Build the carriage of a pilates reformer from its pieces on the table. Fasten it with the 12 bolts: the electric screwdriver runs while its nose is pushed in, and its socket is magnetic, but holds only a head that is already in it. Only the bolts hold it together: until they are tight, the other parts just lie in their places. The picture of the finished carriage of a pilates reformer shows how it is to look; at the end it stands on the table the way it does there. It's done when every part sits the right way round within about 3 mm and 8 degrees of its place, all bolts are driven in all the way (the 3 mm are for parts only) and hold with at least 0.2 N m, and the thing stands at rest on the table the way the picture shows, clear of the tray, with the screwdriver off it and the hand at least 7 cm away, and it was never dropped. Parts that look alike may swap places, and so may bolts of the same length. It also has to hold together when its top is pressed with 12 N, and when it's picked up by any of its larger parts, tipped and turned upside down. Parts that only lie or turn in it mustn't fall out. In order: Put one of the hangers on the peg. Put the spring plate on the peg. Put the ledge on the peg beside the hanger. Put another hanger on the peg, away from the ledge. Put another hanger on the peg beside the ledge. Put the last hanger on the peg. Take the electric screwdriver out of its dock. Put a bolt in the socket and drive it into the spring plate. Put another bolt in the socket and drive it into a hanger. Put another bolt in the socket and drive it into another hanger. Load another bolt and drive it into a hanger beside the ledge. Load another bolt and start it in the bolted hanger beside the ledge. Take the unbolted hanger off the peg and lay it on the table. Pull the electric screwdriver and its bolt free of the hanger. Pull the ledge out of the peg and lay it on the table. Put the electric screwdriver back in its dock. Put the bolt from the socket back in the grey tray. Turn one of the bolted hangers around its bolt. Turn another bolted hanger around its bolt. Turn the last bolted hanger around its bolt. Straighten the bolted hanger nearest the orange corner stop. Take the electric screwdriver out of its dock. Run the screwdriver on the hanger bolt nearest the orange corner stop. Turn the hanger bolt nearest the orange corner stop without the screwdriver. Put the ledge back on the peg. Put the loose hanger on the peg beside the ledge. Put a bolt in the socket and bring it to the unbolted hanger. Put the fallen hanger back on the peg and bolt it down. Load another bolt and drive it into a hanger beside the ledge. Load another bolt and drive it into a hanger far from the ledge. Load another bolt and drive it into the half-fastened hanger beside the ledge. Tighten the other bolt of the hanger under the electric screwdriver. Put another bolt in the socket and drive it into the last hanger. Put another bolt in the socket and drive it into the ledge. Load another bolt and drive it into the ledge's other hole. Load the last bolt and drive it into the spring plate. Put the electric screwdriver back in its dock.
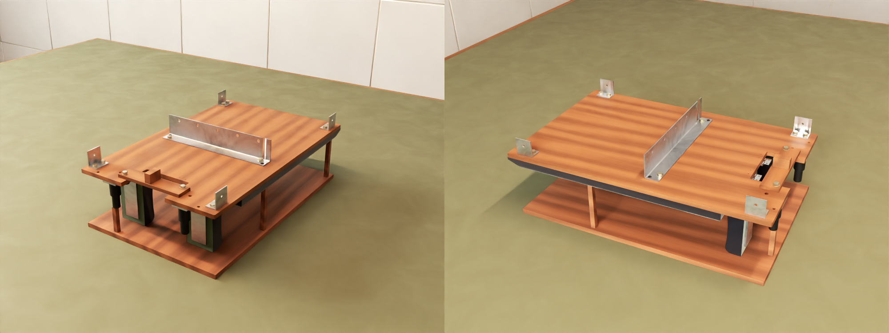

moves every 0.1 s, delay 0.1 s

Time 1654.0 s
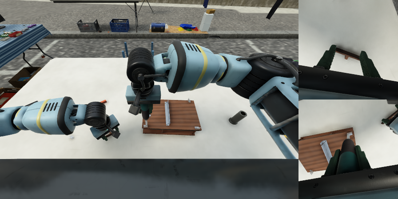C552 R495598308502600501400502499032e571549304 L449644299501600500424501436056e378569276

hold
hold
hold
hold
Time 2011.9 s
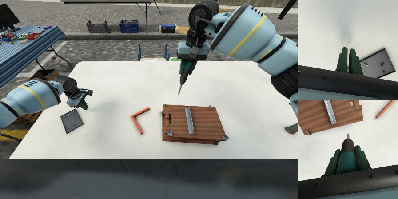C552 R545580355500600499400500507032e599541302 L401645348500600500488500401006e381568277

B510472500
B508476500
B506482500
B504488500
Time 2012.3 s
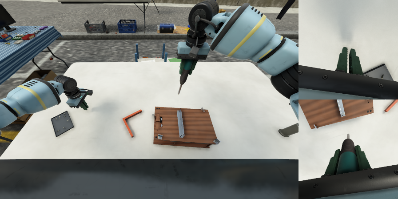C551 R541581357500600499400500507032e593543305 L396646350500600500488500401006e376570279

hold
hold
hold
hold
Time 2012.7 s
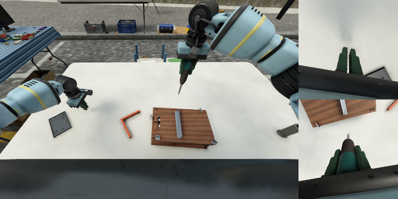C552 R540578352500600499400500507032e594540299 L396644346501600500487500401006e376567275

hold
hold
hold
hold
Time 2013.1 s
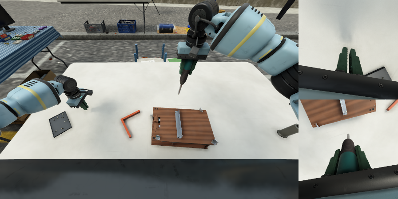C552 R541578352500600499400500507032e594540299 L397644346501600500487500401006e376567275

hold
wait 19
R501499498 L501500500500501500540
R504498495 L505499499500502500540
R509498490e514493493 L512497498500505500540
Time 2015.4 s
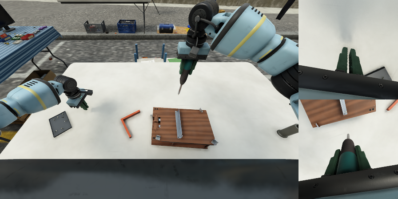C552 R542578351500600499400500508032e595540299 L398644346501600500486500401020e377567275

R516498483500499500500 L520496497500510500536
R524498475500498500500 L527495496500516500500
R531500467500497500500e539501477 L533494494500522500500
R535499463500497500500 L536492494500527500500
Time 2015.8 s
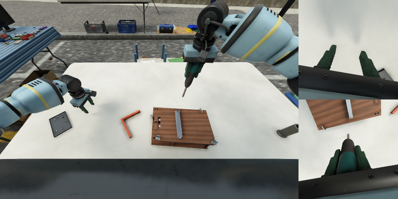C552 R549578343500600500400500506032e608539292 L407643345500600500468500405056e378567277

R536499461499497500500 L538492494500530500500
R533498464499497500500 L537493495500531500500
R529499469500497500500 L536493495500532500500
R522499476 L535494495500532500500e510496511
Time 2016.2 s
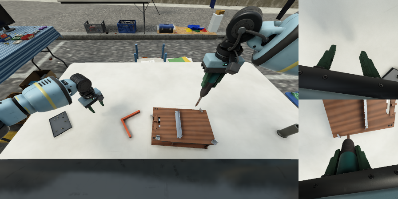C552 R564578328500600500400500501032e623540279 L422639343500600500430500428056e381567281

R514499485499499500500 L533494495500533499500
R507498492 L533494496500533499500
R503499496 L532495496500533500500
R501499498 L532494495500533500500
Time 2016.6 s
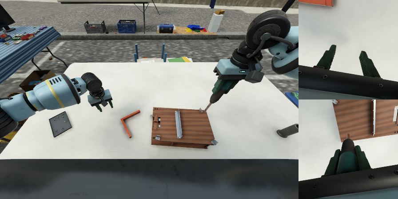C552 R569578322500600499400500500032e627540274 L437636341501600500405501470056e387566285

L532494495500533500500
L532494496500534500500e516495513
L532494495500534500500
L532493495500533500500
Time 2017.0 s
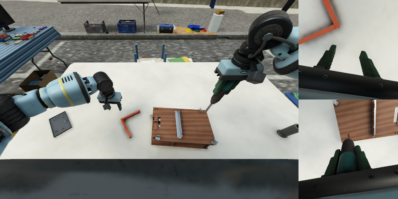C552 R570578321500600499400500500032e627540274 L451634339500600500402500520056e393565291

L532494495500533500500
L533494495500533500500
L534493494500533500500
L535493494500532500500e524494513
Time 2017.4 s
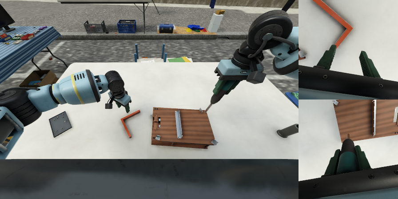C552 R570578321500600499400500500032e627540274 L465631337500600500424500565056e402564295

L536493494500531500500
L537492494500530500500
L539494494500528500500
L538497495500524500500
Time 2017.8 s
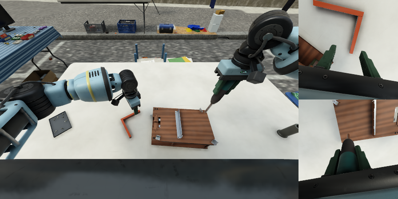C552 R570578321500600499400500500032e627540274 L483628334500600500465500594056e414562300

L531504496500517500500
L521509497500510500500
L510510498
L502508500500501500500
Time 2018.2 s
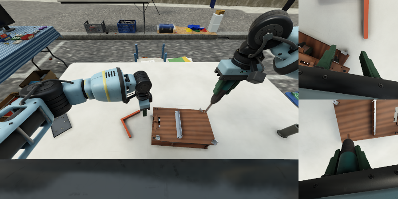C552 R569578321500600499400500500032e627540274 L493630332500600499482501598056e423564302

L499505500
L499503500
hold
hold
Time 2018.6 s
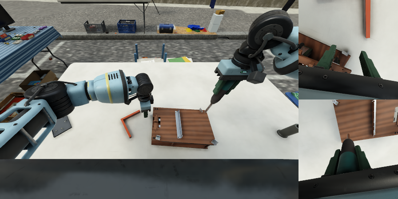C552 R570578321500600499400500500032e627540274 L493632332500600499482501598056e423565302

hold
hold
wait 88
L500500500500500499496
L500502501500501497500
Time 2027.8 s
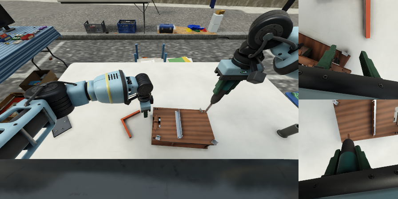C552 R570578321500600499400500500032e627540274 L493632332500600499482501598056e423565302

L500504503500503494496
L501506505499506488496e485505495
L502508506499509482500
L503510506499512475496
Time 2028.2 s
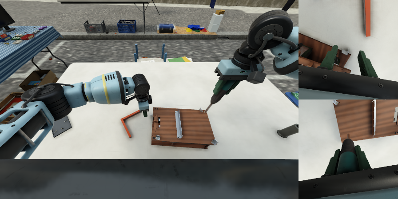C552 R570578321500600499400500500032e627540274 L493634334513599498489503599048e417568299

L504512505500514470500
L505512506502512471496
L506512505503509476500
L507511503503505485496
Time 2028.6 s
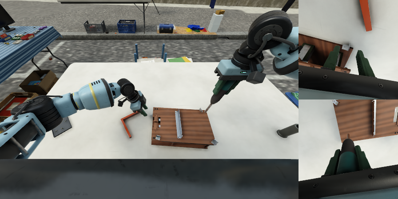C552 R570578321500600499400500500032e628540274 L495639337550586493509503600040e408579292

L506510501
L505506500500501499496
L502503500
L501501499500500500496
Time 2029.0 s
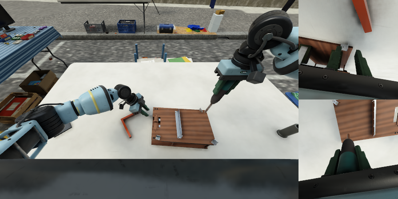C552 R570578321500600499400500500032e627540274 L497643337557582492513500599032e409582291

hold
L500501500500500500496
L500500500
L500500500500500500496
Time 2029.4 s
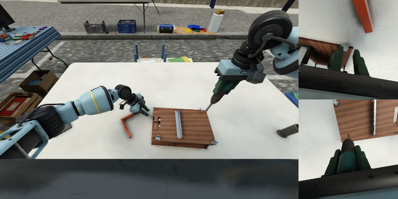C552 R570578321500600499400500500032e627540274 L497643337557582492513500599024e410582291

hold
L500500500500500500496
hold
hold
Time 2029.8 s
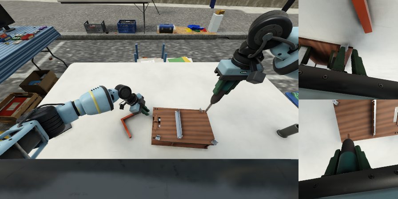C552 R570578321500600499400500500032e627540274 L497643337557582492513500599016e409582291

hold
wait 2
L500500500500500500503
L500500500500500500503
L500500500500500500495
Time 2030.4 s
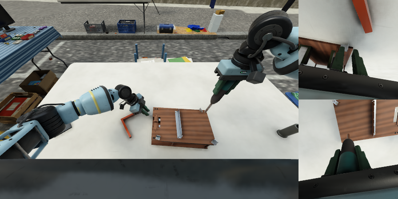C552 R570578321500600499400500500032e627540274 L498643337557582492513500599019e410582291

hold
hold
hold
hold
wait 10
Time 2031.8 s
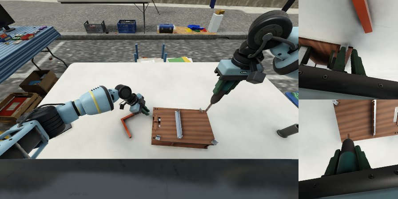C552 R570578321500600499400500500032e627540274 L498643337557582492513500599014e410582291

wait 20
L500501499
L502503499500501500500
L504506499
L507509499500502500500
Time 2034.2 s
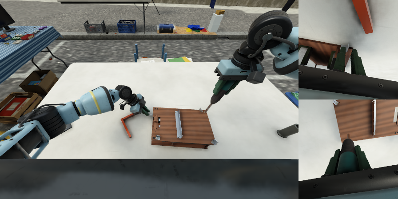C552 R570578321500600499400500500032e627540274 L499645337557582492514500599014e411583291

L507511499
L507511499
L506508499
L504505500
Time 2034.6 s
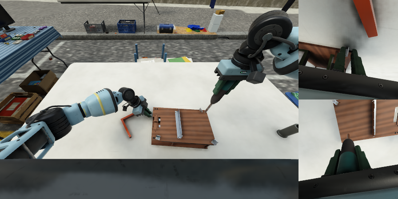C552 R570578321500600499400500500032e627540274 L501649336557582491515500599014e414585290

L502502500
hold
L500500500500500500486
hold
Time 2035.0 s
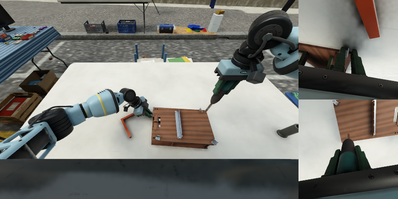C552 R570578321500600499400500500032e627540274 L502649336557582491515500599001e415585291

hold
hold
hold
hold
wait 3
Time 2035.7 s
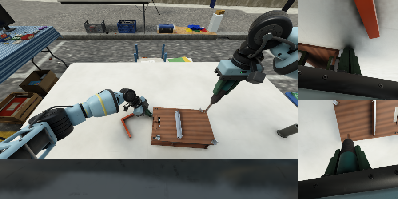C552 R570578321500600499400500500032e627540274 L502649337557582491515500599001e415585291

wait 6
L497497500
L494494500e493494502
L489488501
L483482501
L473481498
